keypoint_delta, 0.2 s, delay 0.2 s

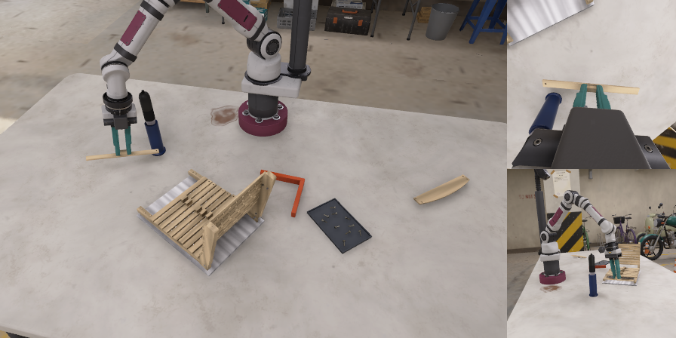R -368 663 747, -16 98 -7, -92 -17 -35, 17. Camera 765, 0 70 71, 100 1 0

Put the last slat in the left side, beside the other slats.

R569499437523499517539509504
